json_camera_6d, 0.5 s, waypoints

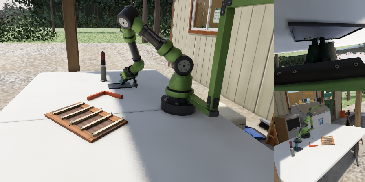R -95 -59 1245, -49 41 77, -78 19 -59, 6. Camera 382, 2 -94 -33
{"arm": {"position": [-0.095, -0.059, 1.245], "rotation": [0.391, 0.893, -0.224, -0.781, 0.193, -0.595], "gripper": 0.006}}

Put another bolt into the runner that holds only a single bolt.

{"arm": {"position": [-0.122, -0.064, 1.190], "rotation": [0.678, 0.720, -0.148, -0.497, 0.300, -0.814], "gripper": 0.000}}
